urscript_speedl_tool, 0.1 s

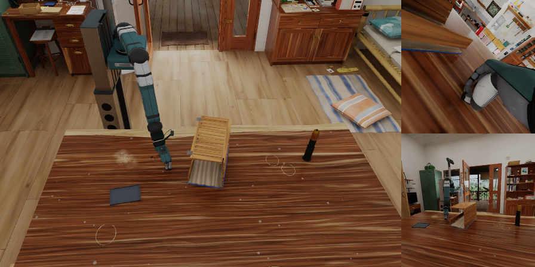R -161 1279 1073, 8 99 -11, 34 -13 -93, 0, tips 17 39 106, 19 52 108, 6 44 69. Base. Camera 1282, 1 69 73, 100 -1 0

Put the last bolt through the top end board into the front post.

speedl(in_tool([-0.002, 0.004, -0.021, 0.00, 0.00, 0.00]), a=5)
rq_move(254)
set_thumb([0.000, 0.000, 0.000])
set_index([0.000, 0.000, 0.000])
set_middle([0.000, 0.000, 0.000])
set_base([0.000, 0.000, 0.00])
